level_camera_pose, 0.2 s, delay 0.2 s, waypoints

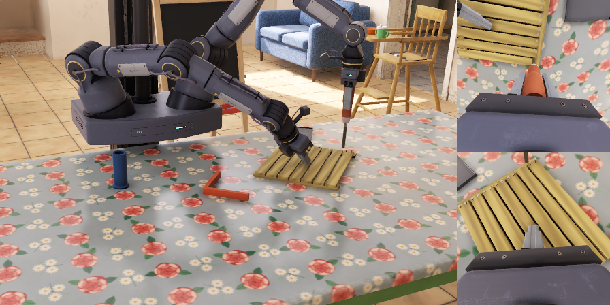R 254 655 1670, 51 76 41, 62 0 -78, 0. L 393 506 1786, 0 100 0, 32 0 95, 34. Base. Camera 1446, 1 36 93, 100 -2 0
R563664667551576541562500422000 L598626697500600500532500595034 B500500500

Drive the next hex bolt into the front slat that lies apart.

R563665668550577540563500422000 L601627696500600501532499595000
